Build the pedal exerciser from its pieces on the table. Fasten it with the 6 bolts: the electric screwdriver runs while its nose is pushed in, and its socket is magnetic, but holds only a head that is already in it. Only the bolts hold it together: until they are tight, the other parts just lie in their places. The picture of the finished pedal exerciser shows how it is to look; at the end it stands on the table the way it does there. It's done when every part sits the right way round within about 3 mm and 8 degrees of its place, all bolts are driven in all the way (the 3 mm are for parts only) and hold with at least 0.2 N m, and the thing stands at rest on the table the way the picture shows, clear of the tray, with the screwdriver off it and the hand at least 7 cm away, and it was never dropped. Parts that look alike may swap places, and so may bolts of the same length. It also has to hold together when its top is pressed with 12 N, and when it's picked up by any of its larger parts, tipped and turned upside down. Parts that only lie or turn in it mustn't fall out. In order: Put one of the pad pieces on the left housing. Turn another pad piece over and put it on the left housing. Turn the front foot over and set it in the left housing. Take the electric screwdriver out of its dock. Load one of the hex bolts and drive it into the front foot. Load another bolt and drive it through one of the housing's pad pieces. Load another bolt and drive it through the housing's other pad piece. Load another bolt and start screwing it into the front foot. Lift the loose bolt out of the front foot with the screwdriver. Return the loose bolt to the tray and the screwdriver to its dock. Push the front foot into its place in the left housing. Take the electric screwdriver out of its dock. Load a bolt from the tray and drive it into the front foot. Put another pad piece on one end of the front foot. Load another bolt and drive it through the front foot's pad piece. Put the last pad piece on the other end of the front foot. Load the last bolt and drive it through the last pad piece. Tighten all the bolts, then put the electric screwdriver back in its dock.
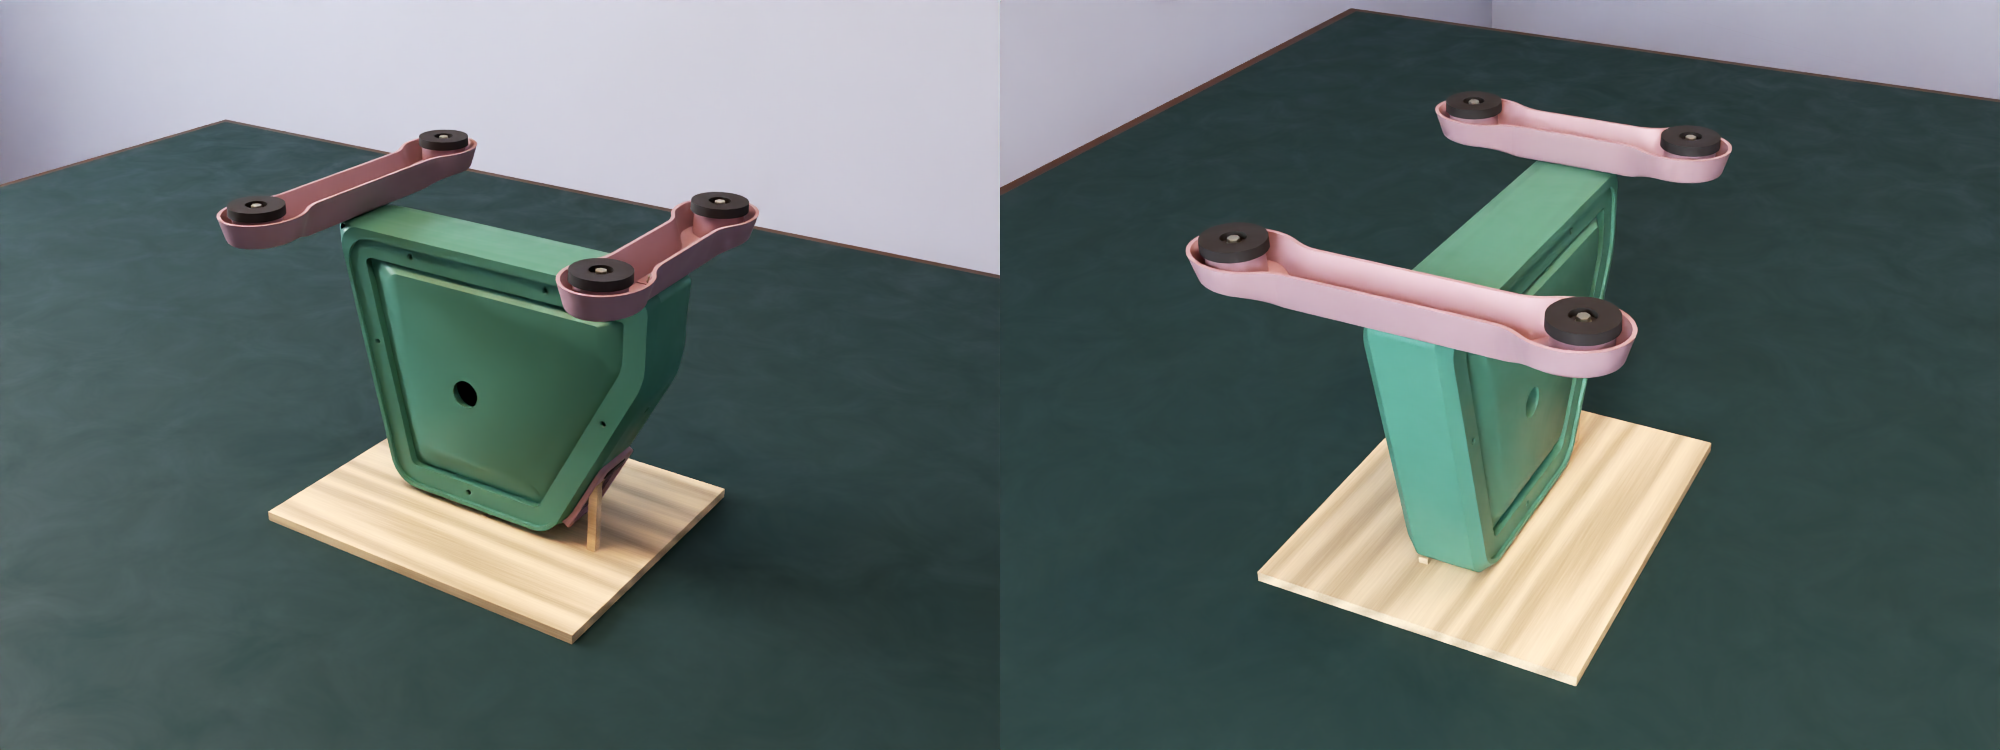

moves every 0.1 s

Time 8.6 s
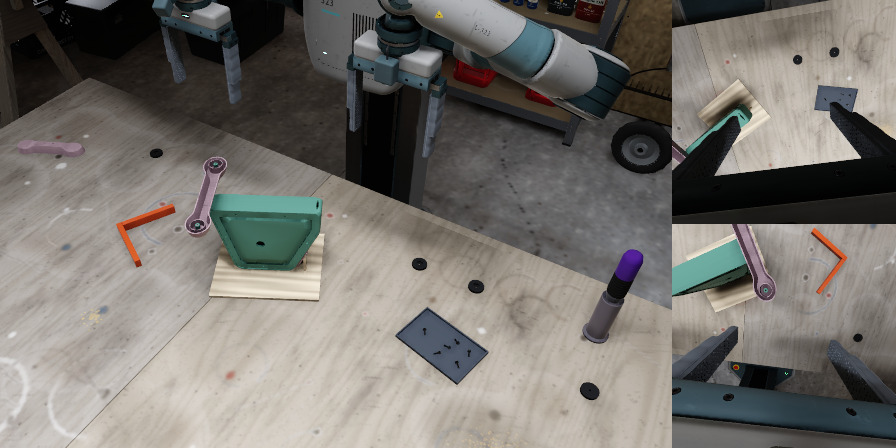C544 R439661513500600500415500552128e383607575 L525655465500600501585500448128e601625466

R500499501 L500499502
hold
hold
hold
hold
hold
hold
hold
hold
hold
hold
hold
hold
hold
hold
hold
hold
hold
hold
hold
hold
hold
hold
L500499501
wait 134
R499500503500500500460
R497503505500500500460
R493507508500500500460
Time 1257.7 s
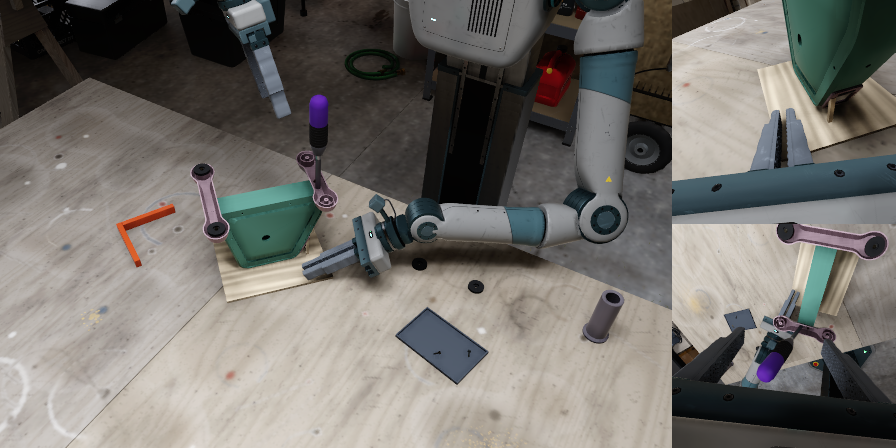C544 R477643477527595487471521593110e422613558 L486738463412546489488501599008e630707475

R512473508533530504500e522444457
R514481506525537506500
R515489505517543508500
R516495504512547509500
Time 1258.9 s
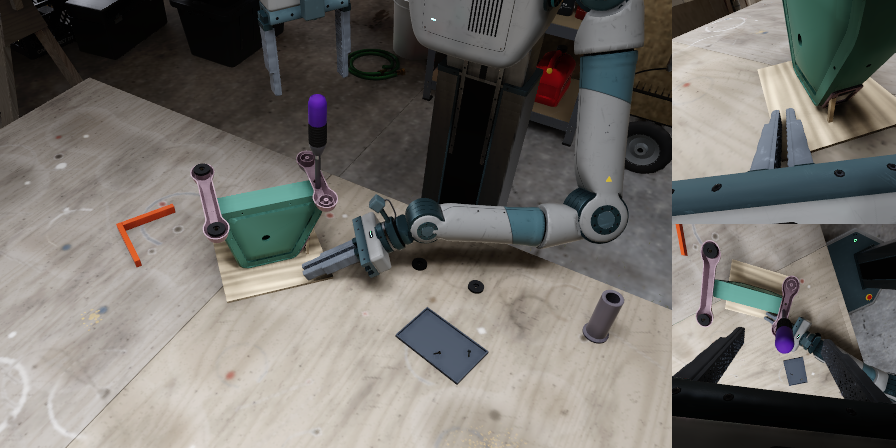C544 R492637481503600501593497536110e433583543 L486738463412546489488501599008e630707475

R509500500500551504500
R506500500500551503500
R503500501500551501500
R501500501500551500500
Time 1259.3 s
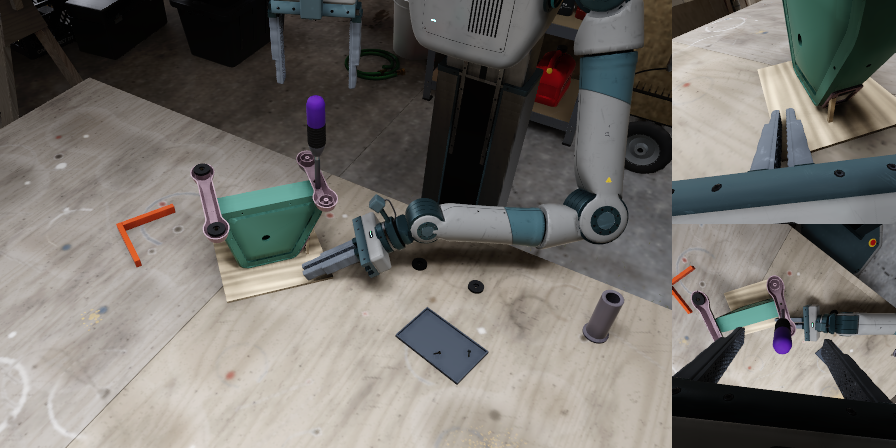C544 R494637481500600500598500481110e436577543 L486738463412546489488501599008e630707475

R500500500500551500500
R499501500500551500500
R499501499500551500500
R499501499500551500500
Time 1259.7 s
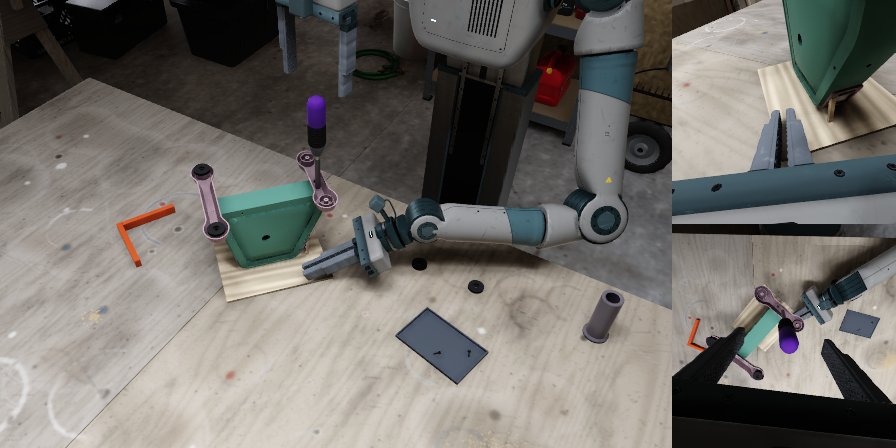C544 R494637481500600500573500432110e437573544 L486738463412546489488501599008e630707475

R499501499500552500500
R499500499500551500500
R499500499500548500500
R499500499500543500500
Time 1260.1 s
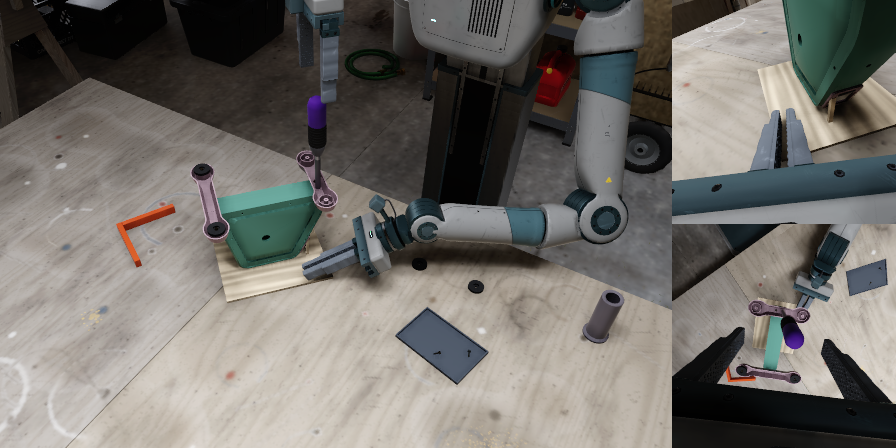C544 R494637481500600499528499404110e438569546 L486738463412546489488501599008e630707475

R499500499500535500500
R499501499500526500500
R499501499500515500500
hold
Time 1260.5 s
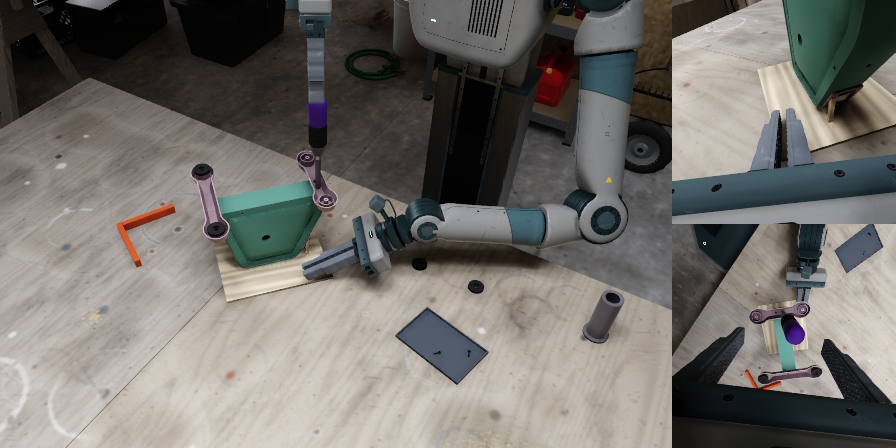C544 R494637481499600499501499400110e439567546 L486738463412546489488501599008e630707475

hold
hold
hold
hold
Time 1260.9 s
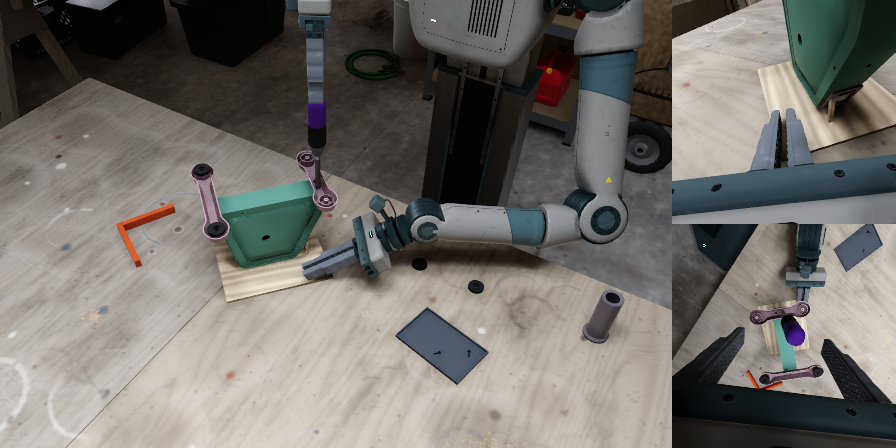C544 R494637481499600499499499400110e439566546 L486738463412546489488501599008e630707475

hold
hold
hold
hold
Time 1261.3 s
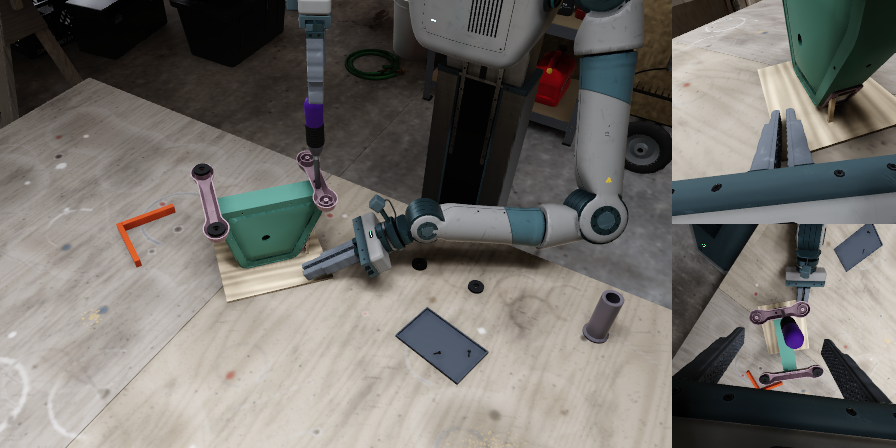C544 R494637481499600499499499400110e439566546 L486738463412546489488501599008e630707475

hold
hold
hold
hold
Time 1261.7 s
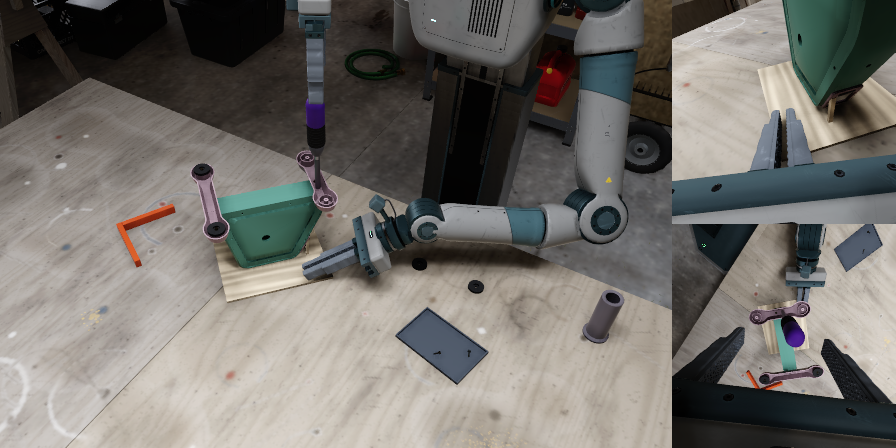C544 R494637481499600499499499400110e439566546 L486738463412546489488501599008e630707475

hold
hold
hold
hold
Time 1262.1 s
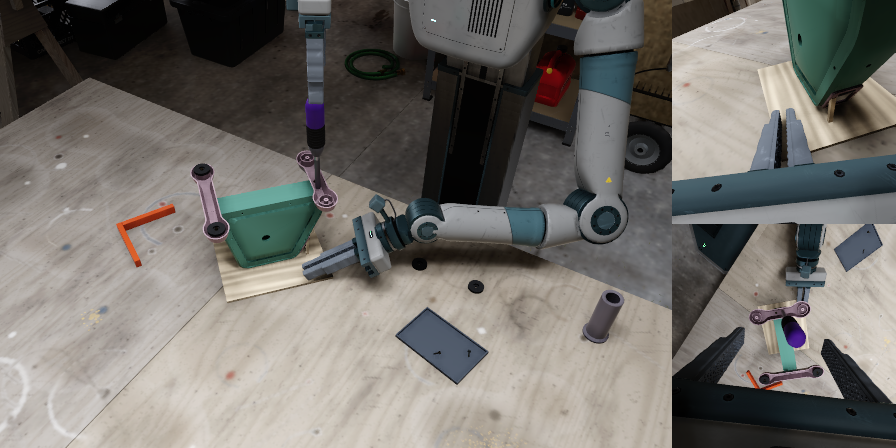C544 R494637481499600499499499400110e439566546 L486738463412546489488501599008e630707475

hold
hold
hold
hold
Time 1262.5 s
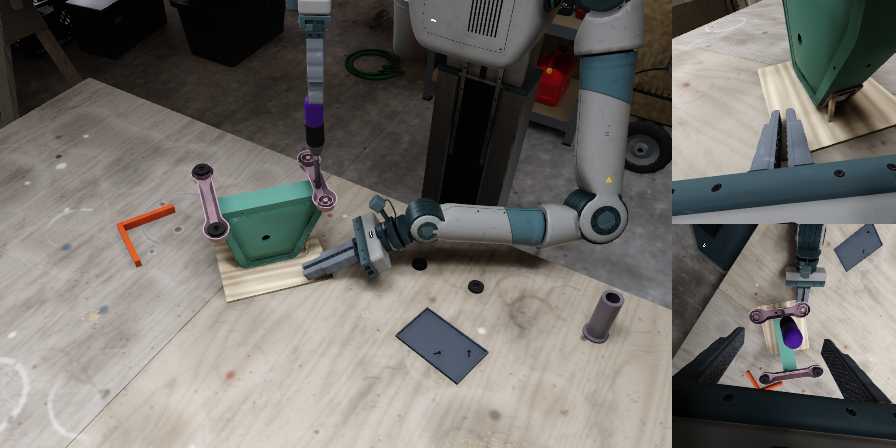C544 R494637481499600499499499400110e439566546 L486738463412546489488501599008e630707475

hold
hold
hold
hold
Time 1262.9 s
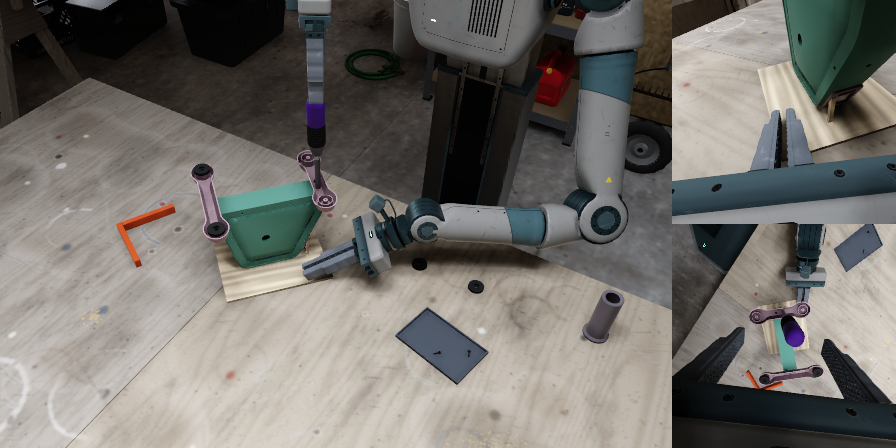C544 R494637481499600499499499400110e439566546 L486738463412546489488501599008e630707475

hold
hold
hold
hold
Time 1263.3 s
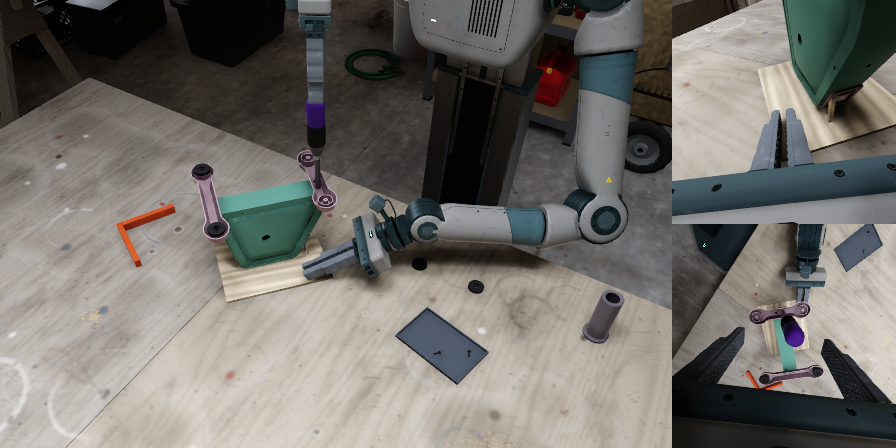C544 R494637481499600499499499400110e439566546 L486738463412546489488501599008e630707475

hold
hold
hold
hold
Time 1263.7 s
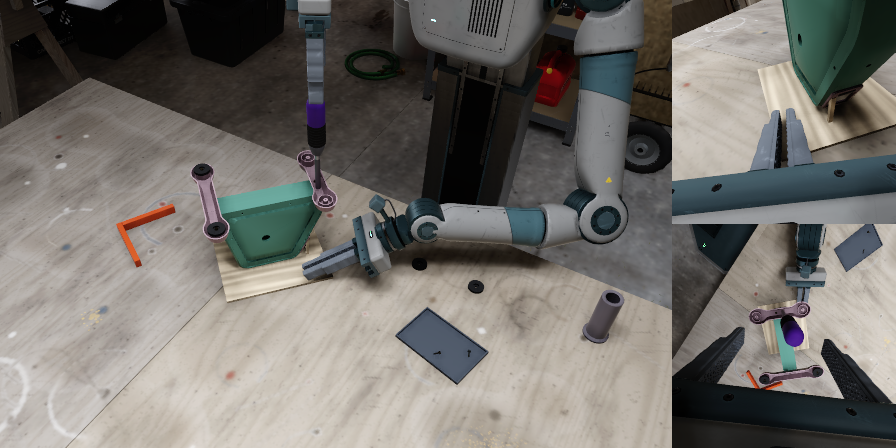C544 R494637481499600499499499400110e439566546 L486738463412546489488501599008e630707475

hold
hold
hold
R499501499500501500490
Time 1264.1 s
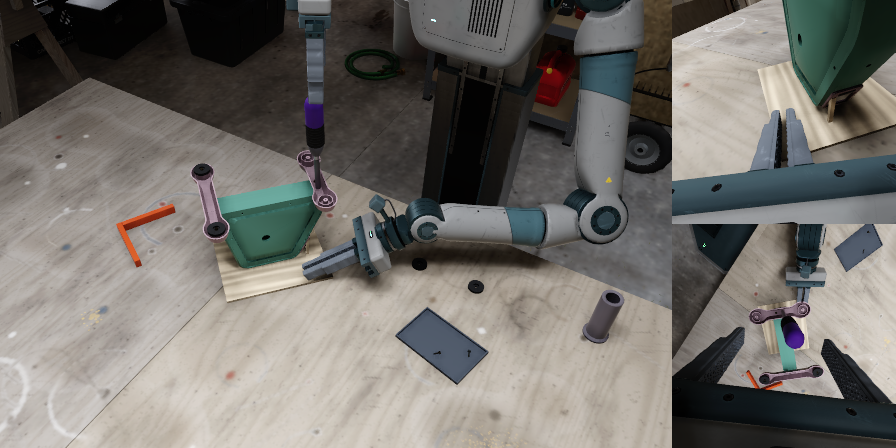C544 R494637481499600499499499400107e439566546 L486738463412546489488501599008e630707475

R498506499501501500500
R497514498
R496527496503500500500
R496539494504500499500
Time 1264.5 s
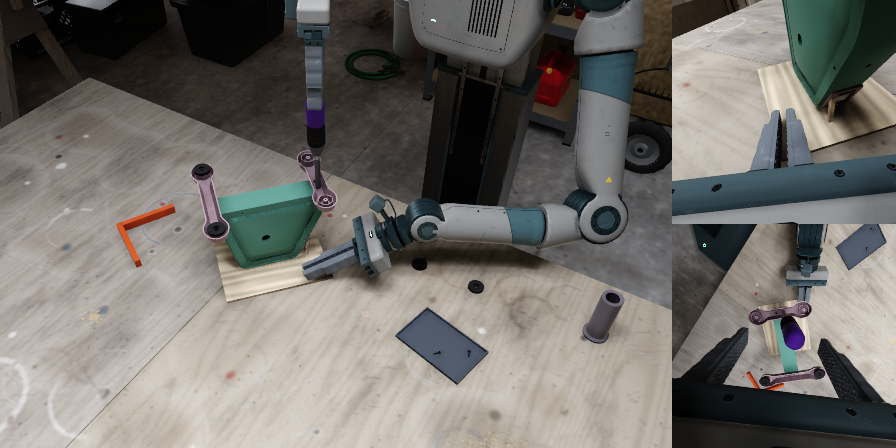C544 R493642481499600501499501400100e439568545 L486738463412546489488501599008e630707475

R496548492505500499500
R496551492505500500500
R497543494504500500500
R498530496503500500500
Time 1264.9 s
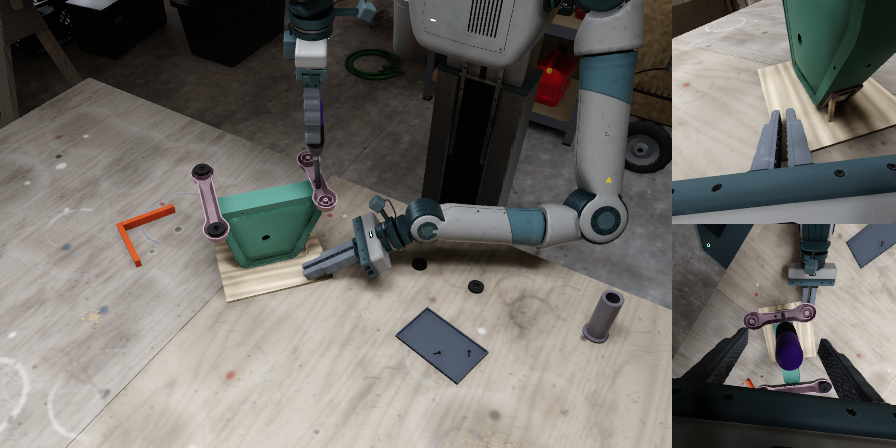C544 R492655479500600506499506400100e439576539 L486738463412546489488501599008e630707475

R499517498
hold
hold
hold
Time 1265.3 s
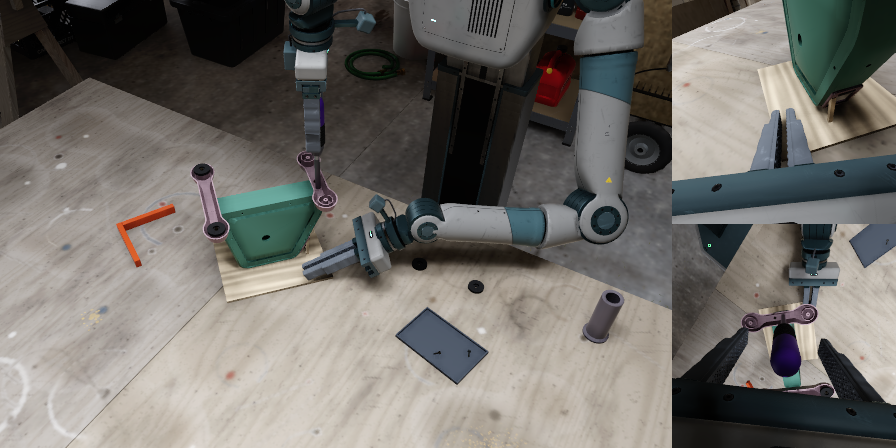C544 R492659478500600507498507400100e439579537 L486738463412546489488501599008e630707475

hold
hold
hold
R499500499
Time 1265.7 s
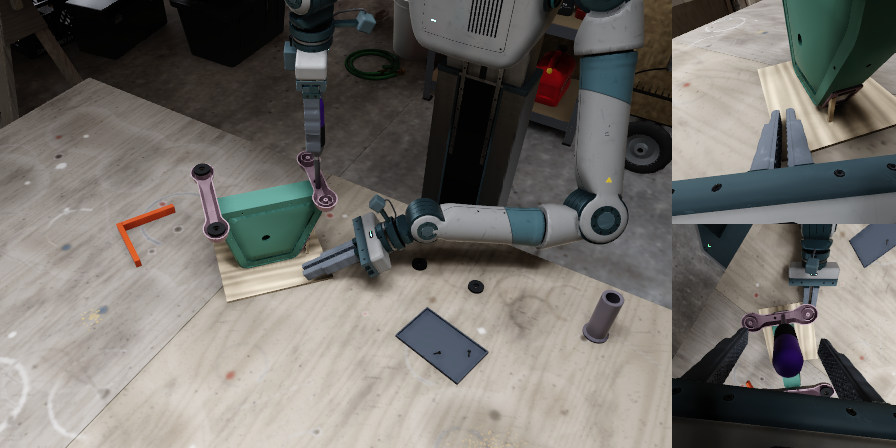C544 R492659478500600507499507400100e439579537 L486738463412546489488501599008e630707475

hold
hold
hold
hold
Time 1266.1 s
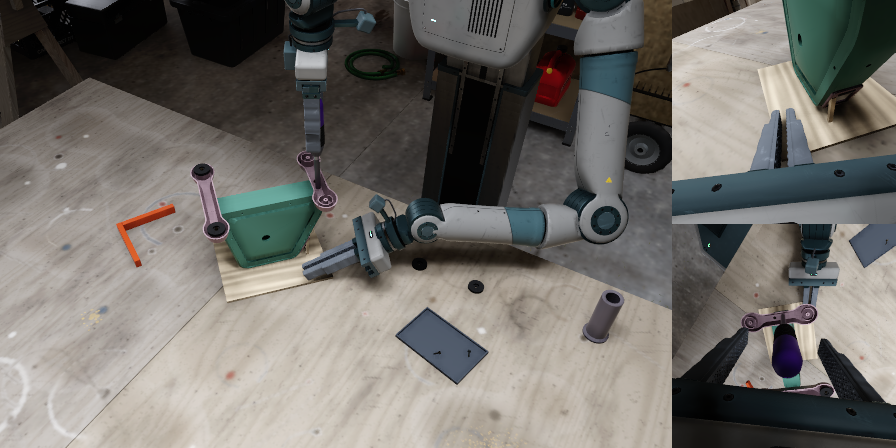C544 R492659478500600507499507400100e439579537 L486738463412546489488501599008e630707475

hold
hold
hold
hold
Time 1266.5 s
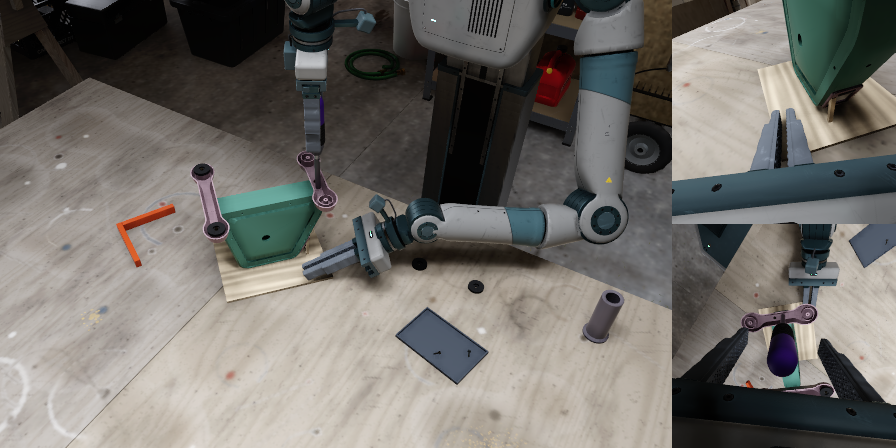C544 R492659478500600507499507400100e439579537 L486738463412546489488501599008e630707475

hold
hold
hold
hold
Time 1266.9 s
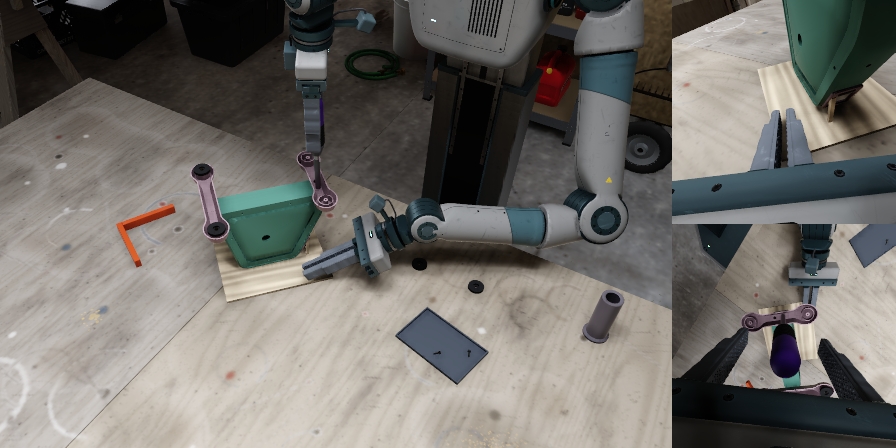C544 R492659478500600507499507400100e439579537 L486738463412546489488501599008e630707475

hold
hold
hold
hold
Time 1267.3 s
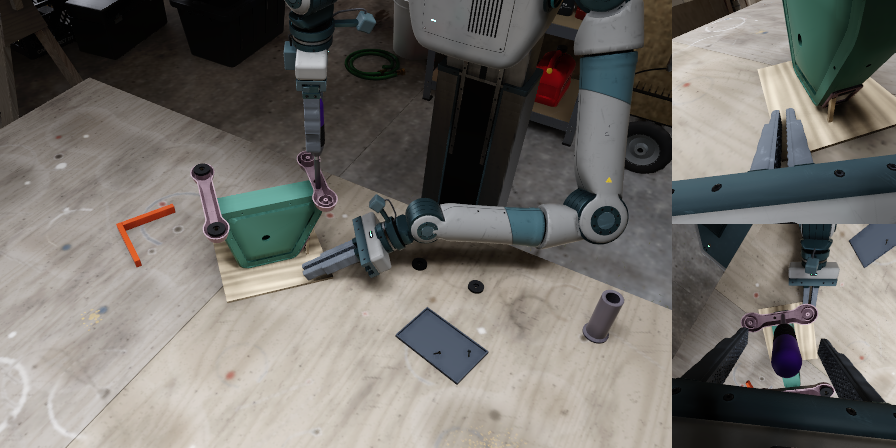C544 R492659478500600507499507400100e439579537 L486738463412546489488501599008e630707475

hold
hold
hold
hold
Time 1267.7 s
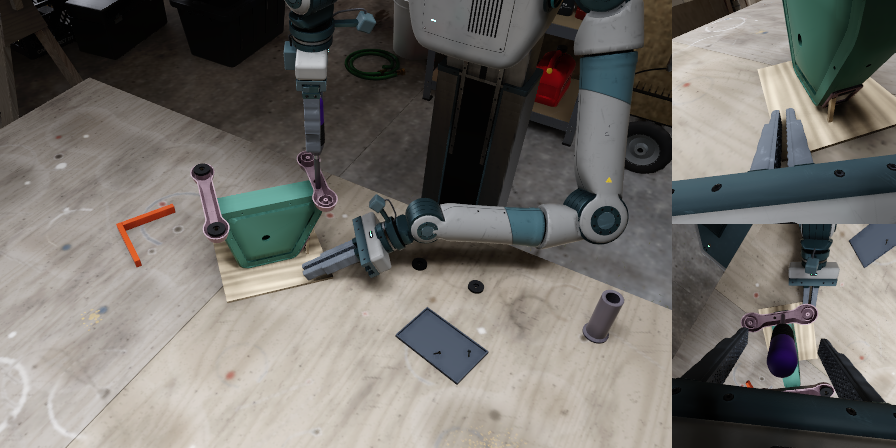C544 R492659478500600507499507400100e439579537 L486738463412546489488501599008e630707475

hold
hold
hold
hold
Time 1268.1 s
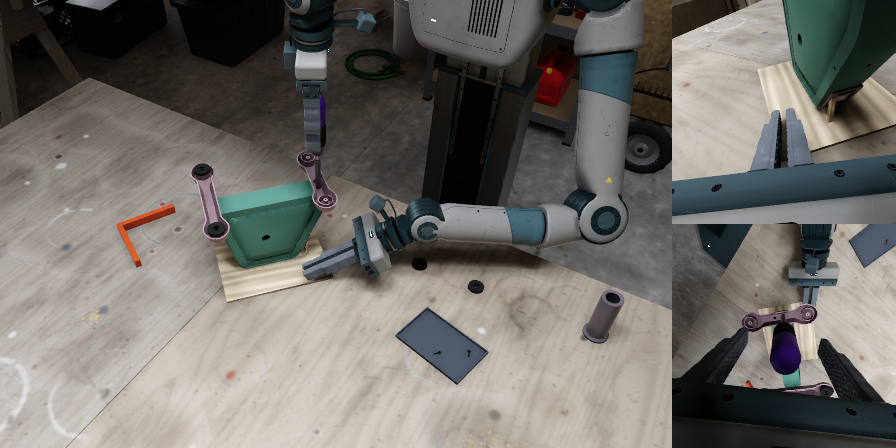C544 R492659478500600507499507400100e439579537 L486738463412546489488501599008e630707475

hold
hold
hold
hold
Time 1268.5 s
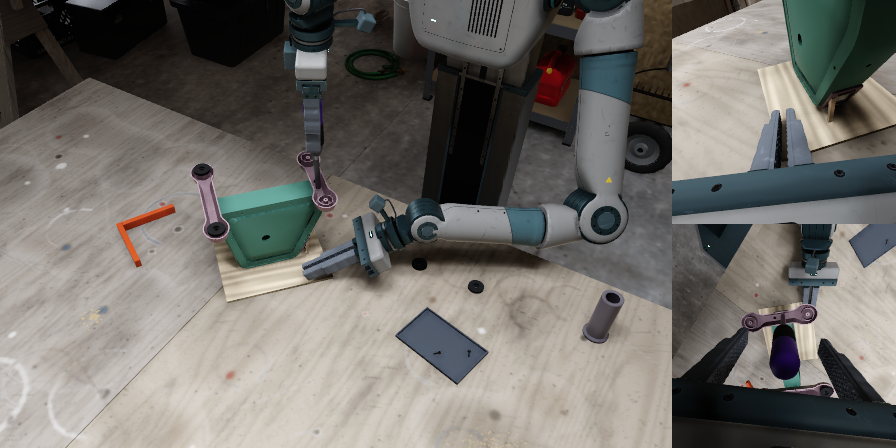C544 R492659478500600507499507400100e439579537 L486738463412546489488501599008e630707475

hold
hold
hold
hold
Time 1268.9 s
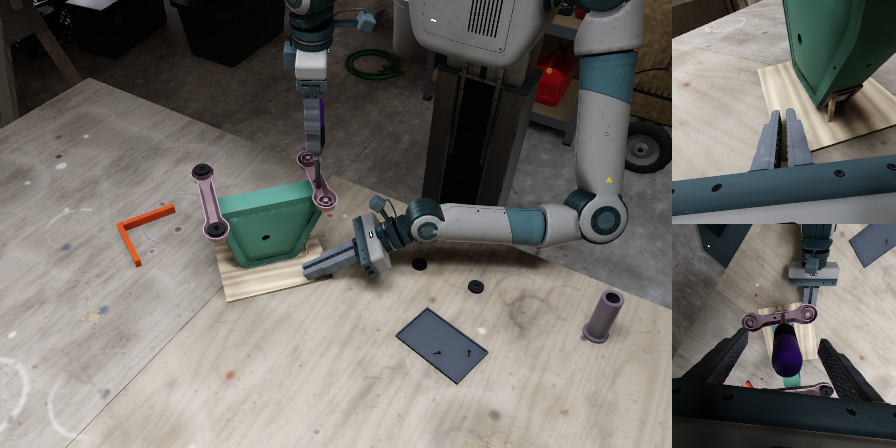C544 R492659478500600507499507400100e439579537 L486738463412546489488501599008e630707475

hold
hold
hold
hold
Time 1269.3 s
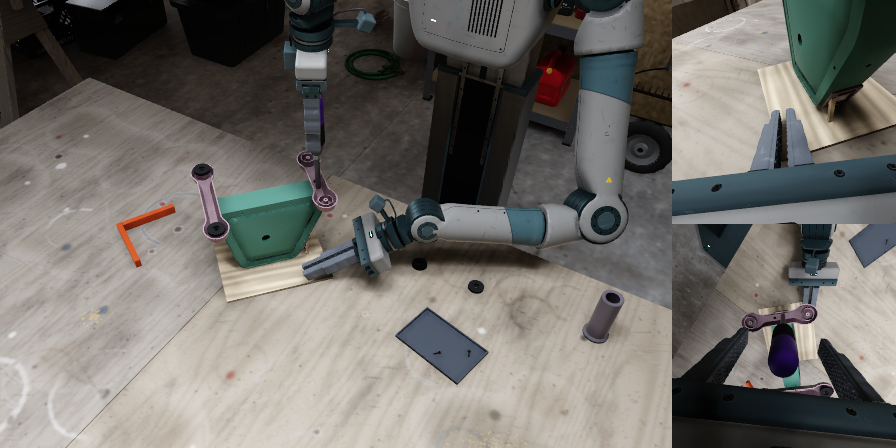C544 R492659478500600507499507400100e439579537 L486738463412546489488501599008e630707475

hold
hold
hold
hold
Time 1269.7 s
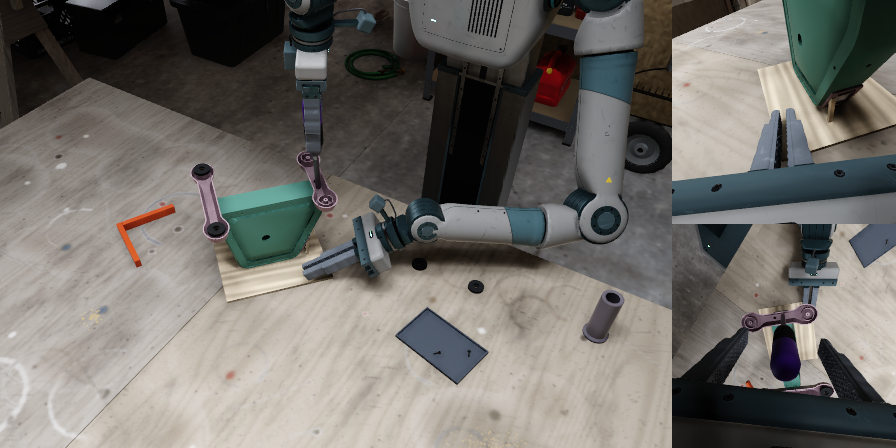C544 R492659478500600507499507400100e439579537 L486738463412546489488501599008e630707475

hold
hold
hold
hold
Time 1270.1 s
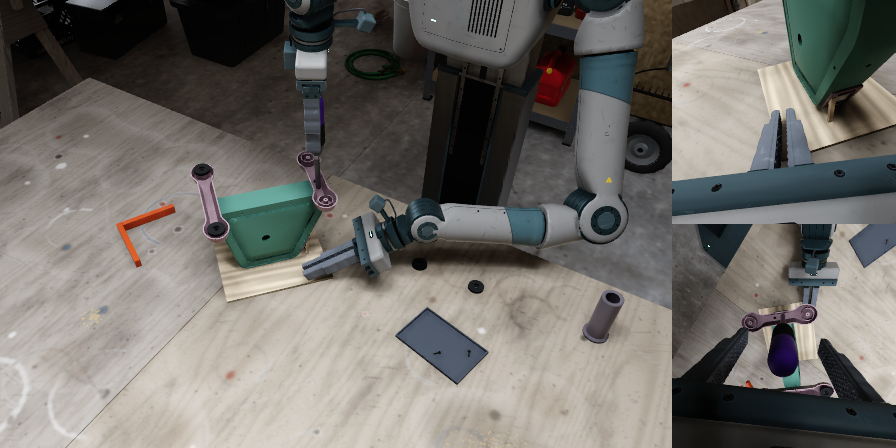C544 R492659478500600507499507400100e439579537 L486738463412546489488501599008e630707475

hold
hold
hold
hold
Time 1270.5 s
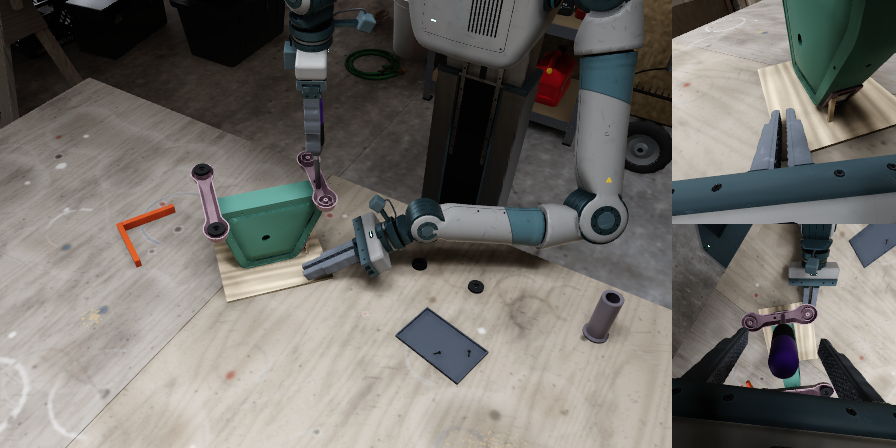C544 R492659478500600507499507400100e439579537 L486738463412546489488501599008e630707475

hold
hold
hold
hold
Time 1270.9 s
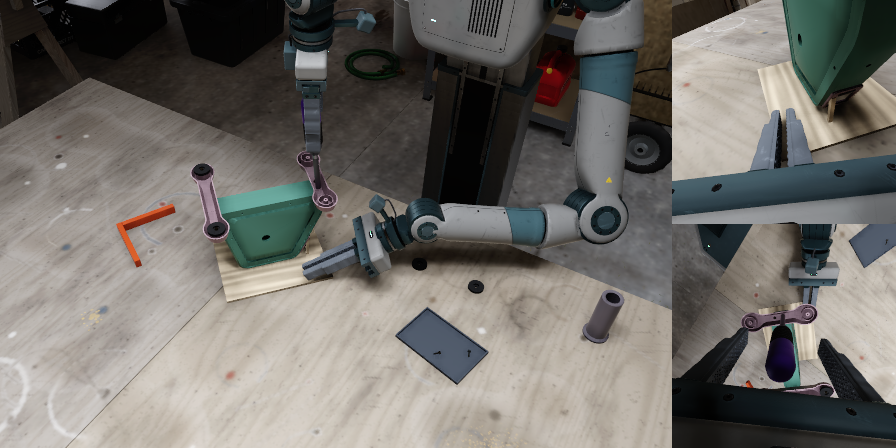C544 R492659478500600507499507400100e439579537 L486738463412546489488501599008e630707475

hold
hold
hold
hold
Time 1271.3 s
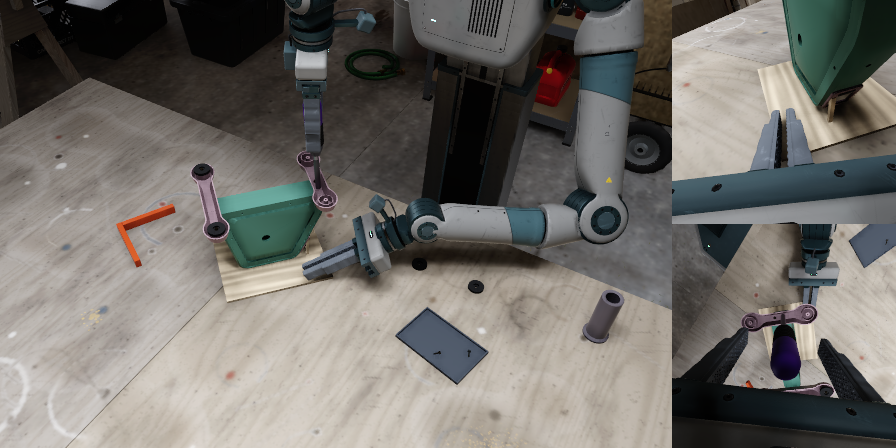C544 R492659478500600507499507400100e439579537 L486738463412546489488501599008e630707475

hold
hold
hold
hold
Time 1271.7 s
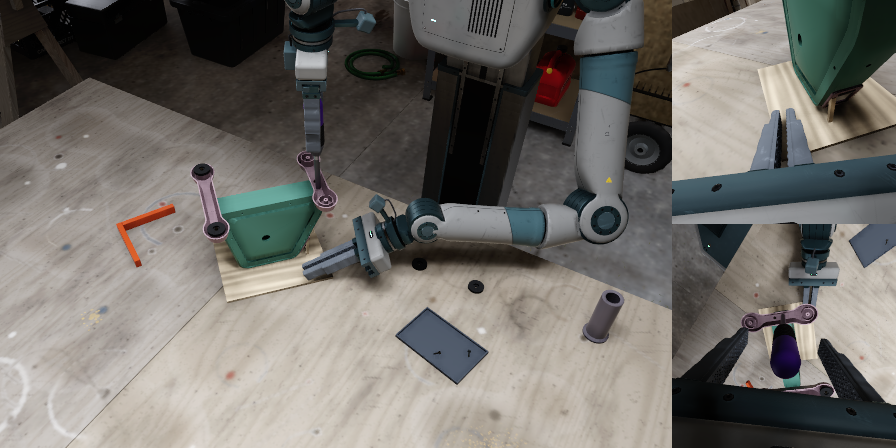C544 R492659478500600507499507400100e439579537 L486738463412546489488501599008e630707475

hold
hold
hold
hold
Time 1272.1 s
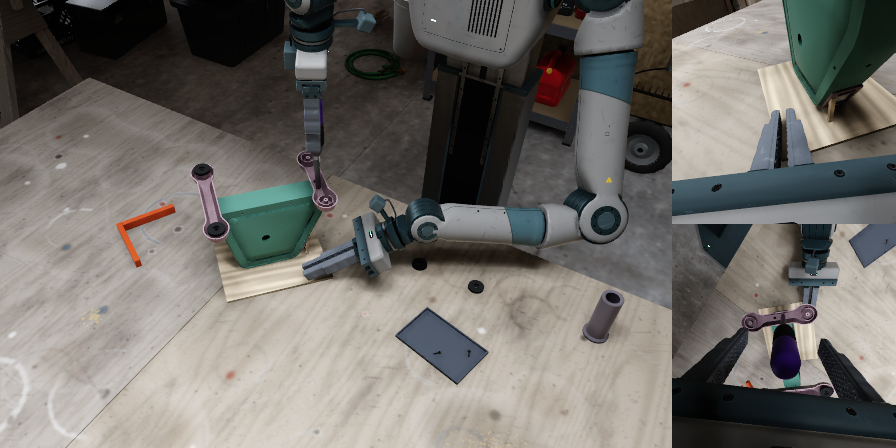C544 R492659478500600507499507400100e439579537 L486738463412546489488501599008e630707475

hold
hold
hold
hold
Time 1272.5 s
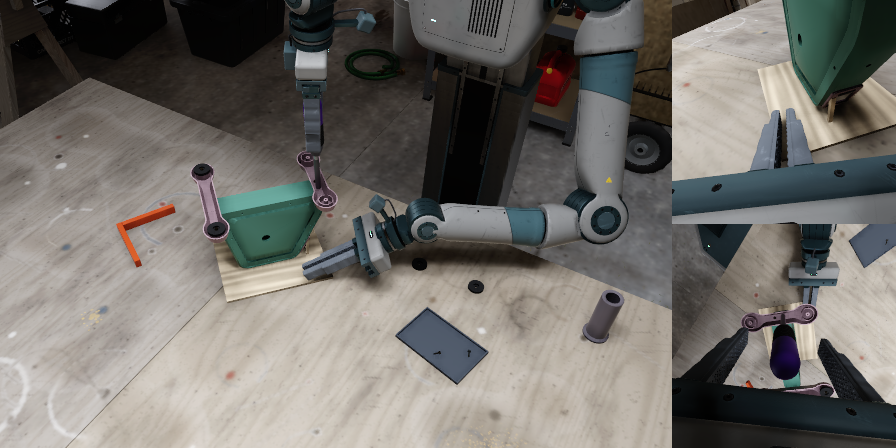C544 R492659478500600507499507400100e439579537 L486738463412546489488501599008e630707475

hold
hold
hold
hold
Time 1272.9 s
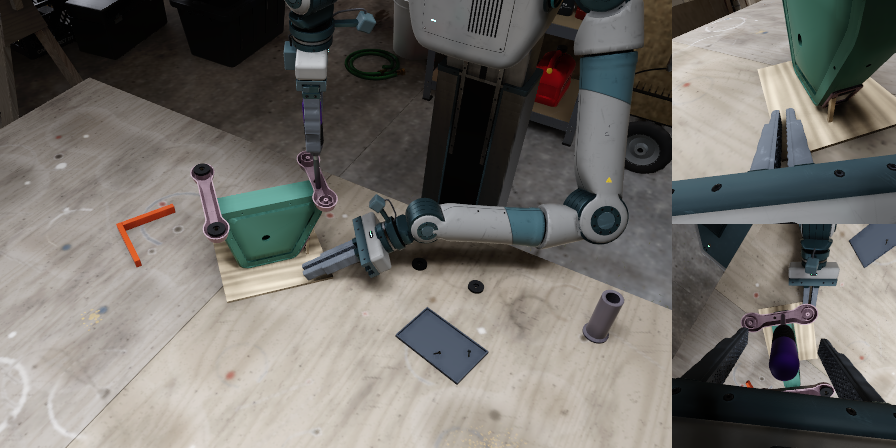C544 R492659478500600507499507400100e439579537 L486738463412546489488501599008e630707475

hold
hold
hold
hold
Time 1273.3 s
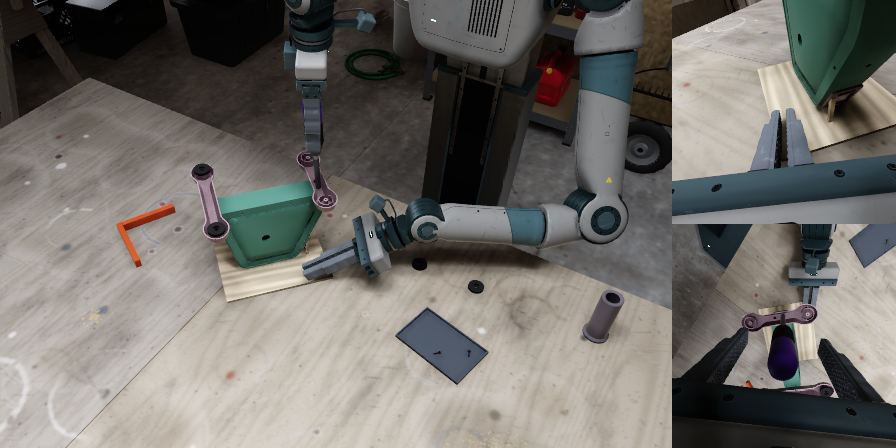C544 R492659478500600507499507400100e439579537 L486738463412546489488501599008e630707475

hold
hold
hold
hold
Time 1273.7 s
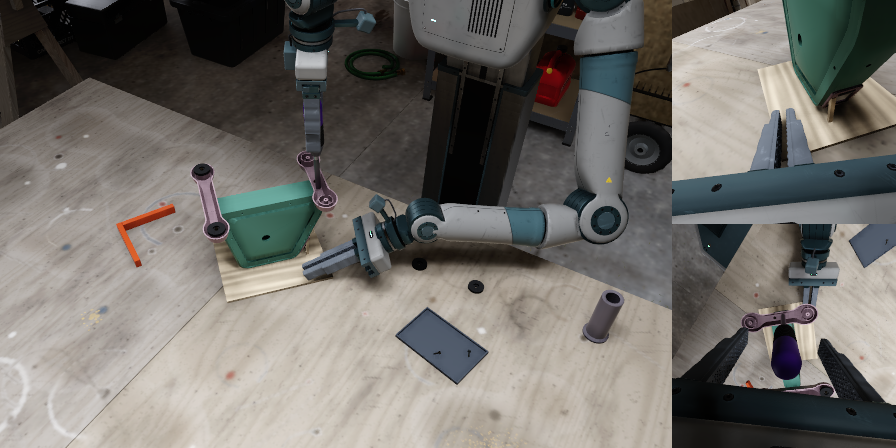C544 R492659478500600507499507400100e439579537 L486738463412546489488501599008e630707475

hold
hold
hold
hold
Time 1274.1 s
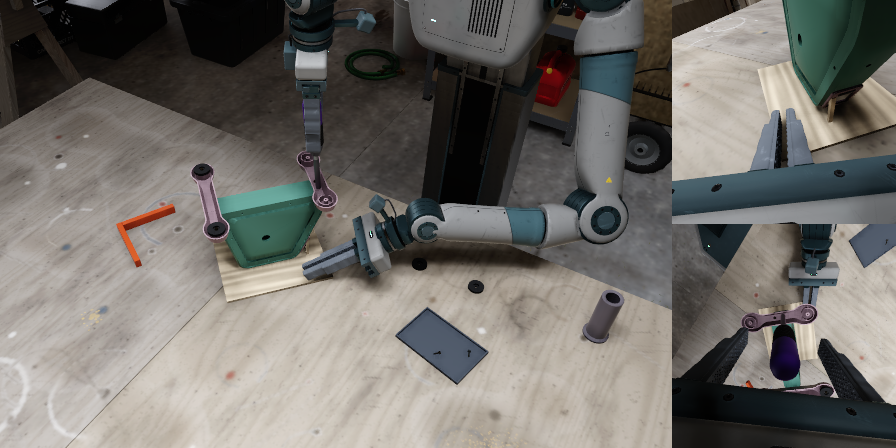C544 R492659478500600507499507400100e439579537 L486738463412546489488501599008e630707475

hold
hold
hold
hold
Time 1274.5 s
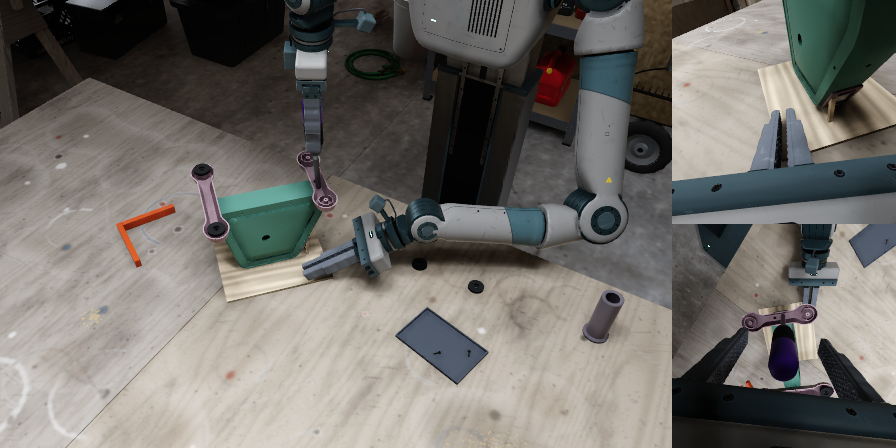C544 R492659478500600507499507400100e439579537 L486738463412546489488501599008e630707475

hold
hold
hold
hold
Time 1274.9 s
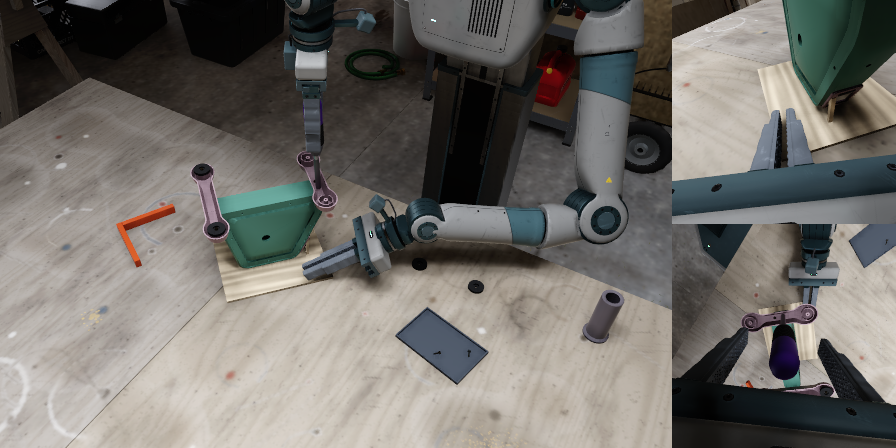C544 R492659478500600507499507400100e439579537 L486738463412546489488501599008e630707475

hold
hold
hold
hold
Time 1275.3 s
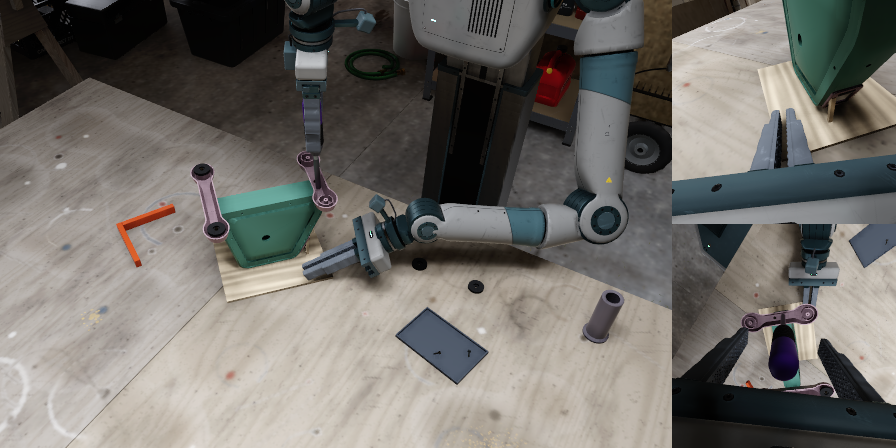C544 R492659478500600507499507400100e439579537 L486738463412546489488501599008e630707475

hold
hold
hold
hold
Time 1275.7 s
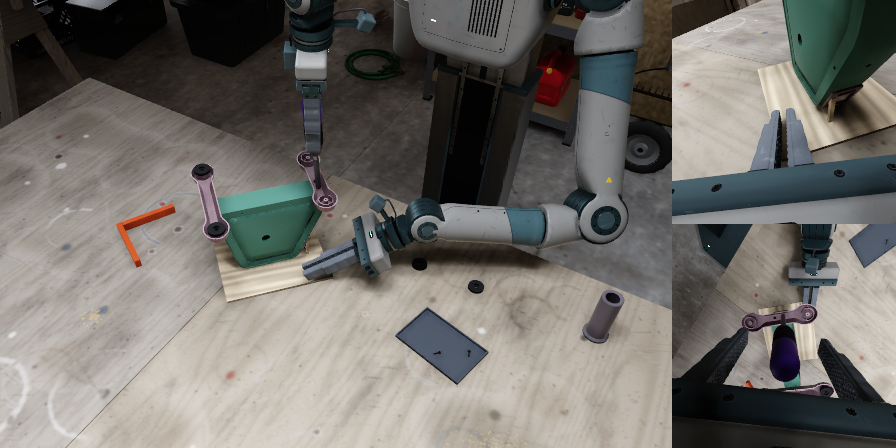C544 R492659478500600507499507400100e439579537 L486738463412546489488501599008e630707475

hold
hold
hold
R499501499500500500462
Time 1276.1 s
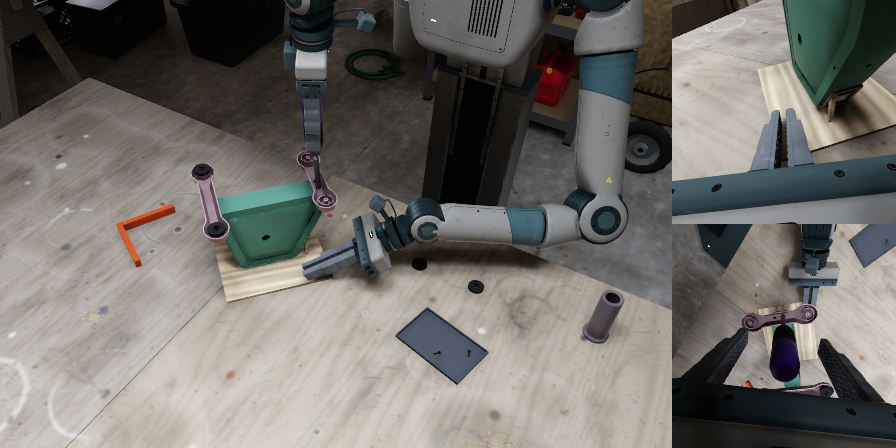C544 R492659478500600507499507400100e439579537 L486738463412546489488501599008e630707475

R498501499500500499500
R498502499500500498500
R497503499501500497500
R497503499501500497500
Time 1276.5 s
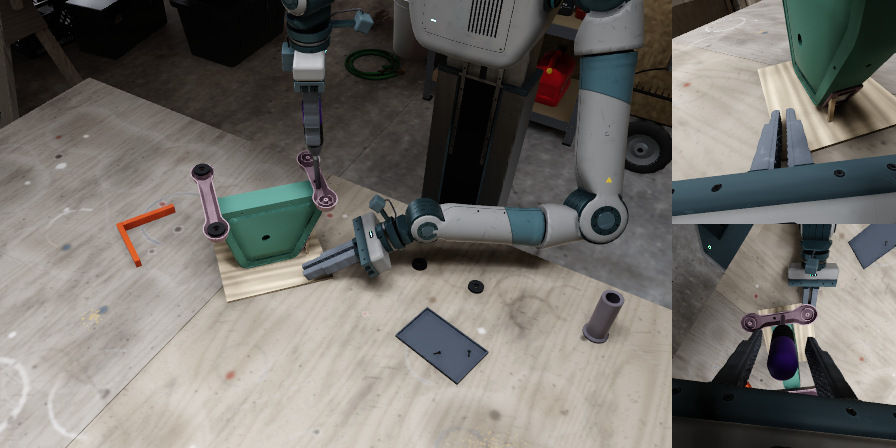C544 R492660478502600508499508400062e438579538 L486738463412546489488501599008e630707475

R498503499501500497500
R499502500
hold
hold
